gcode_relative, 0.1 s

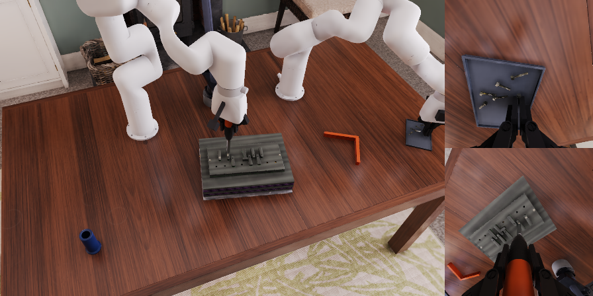R 380 -86 1015, 1 -1 -100, -78 -62 0, 30. L 477 721 790, 13 -8 -99, 50 87 0, 2. Camera 1114 -387 1861, -60 23 -77, 35 94 1

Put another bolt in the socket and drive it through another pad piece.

T1 G91 G1 X0.4 Y0.9 Z-1.0 A0.0 B0.0 C0.0 S0.0
T2 G91 G1 X0.0 Y0.0 Z0.0 A0.0 B0.0 C0.0 S1.0
